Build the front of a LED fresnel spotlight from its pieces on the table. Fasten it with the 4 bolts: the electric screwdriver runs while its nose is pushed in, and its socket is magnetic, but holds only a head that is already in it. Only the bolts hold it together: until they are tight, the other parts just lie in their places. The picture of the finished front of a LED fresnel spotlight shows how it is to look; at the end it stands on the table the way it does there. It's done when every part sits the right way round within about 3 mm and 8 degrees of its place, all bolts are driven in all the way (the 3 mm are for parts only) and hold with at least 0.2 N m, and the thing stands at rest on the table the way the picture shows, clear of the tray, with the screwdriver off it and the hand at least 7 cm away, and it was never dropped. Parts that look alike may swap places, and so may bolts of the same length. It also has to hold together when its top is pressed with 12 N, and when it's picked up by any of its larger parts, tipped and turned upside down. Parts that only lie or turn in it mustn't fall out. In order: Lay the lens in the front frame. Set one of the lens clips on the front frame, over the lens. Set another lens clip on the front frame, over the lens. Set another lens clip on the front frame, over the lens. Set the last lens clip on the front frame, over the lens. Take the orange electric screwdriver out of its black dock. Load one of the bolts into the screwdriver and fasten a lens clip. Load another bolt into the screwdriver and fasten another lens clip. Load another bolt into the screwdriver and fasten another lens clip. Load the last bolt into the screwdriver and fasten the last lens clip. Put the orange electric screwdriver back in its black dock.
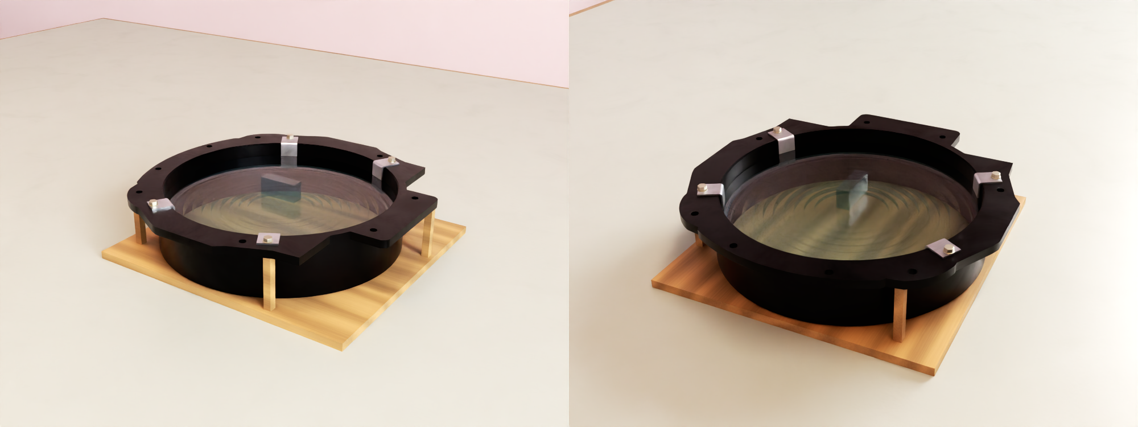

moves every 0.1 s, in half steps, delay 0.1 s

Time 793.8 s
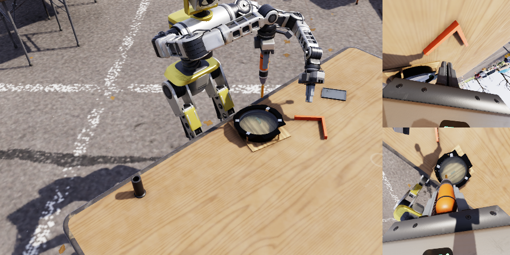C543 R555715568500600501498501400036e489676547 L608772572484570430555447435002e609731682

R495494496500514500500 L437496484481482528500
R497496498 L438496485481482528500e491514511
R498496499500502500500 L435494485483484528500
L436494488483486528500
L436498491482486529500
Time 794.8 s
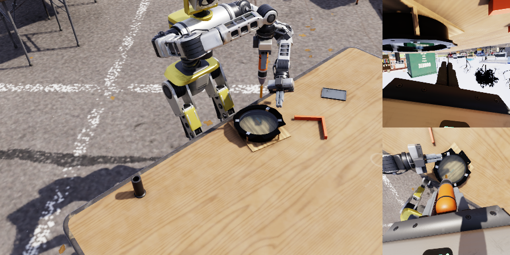C543 R554715567500600501488501401036e487675546 L573771566479533408592474470002e598749687

L439502500484492531500
L440500502484494531500
L443500501485494529500
L456500501488496521500
L472500501492498514500
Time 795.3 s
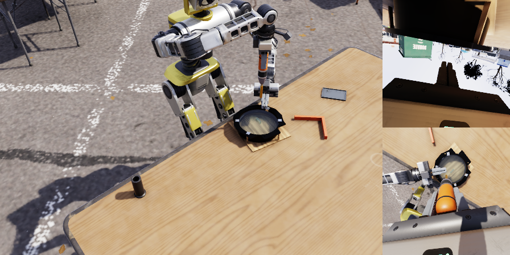C543 R554715567500600501488501401036e487675546 L557771566479514403598497478002e581765690

L487500500497500508500
hold
hold
hold
hold
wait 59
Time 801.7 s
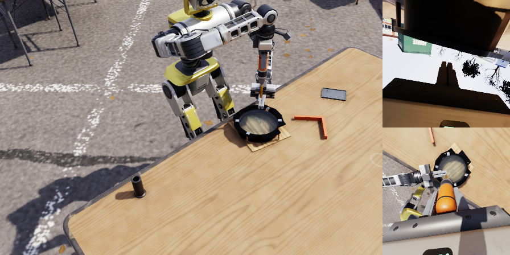C543 R554715567500600501488501401036e487675546 L555771566479511403598501479002e577768691

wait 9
R500502500
R501510498
R501520498
R501528498
R501528498
R501524498
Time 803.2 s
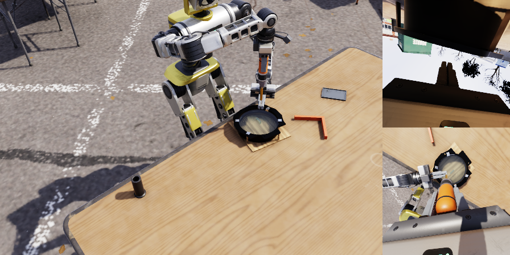C543 R555719567500600501488500401036e487677545 L555771566479511403598501479002e577768691

R501516498
R500510500
R500504500
hold
hold
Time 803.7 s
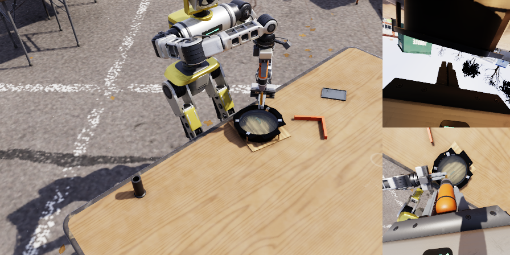C543 R555724566500600501488501401036e487679544 L555771566479511403598501479002e577768691

hold
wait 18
R499502502
R499504502
R500506500
R500504500500488500500e497498500
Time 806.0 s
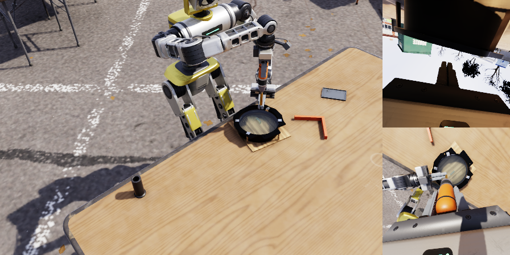C543 R555725566500600500488500401036e487680544 L555771566479511403598501479002e577768691

R500502500500448500500
R500500500500410500500
R500502500501396498500
R500500500501394498500
R500500500501394498500
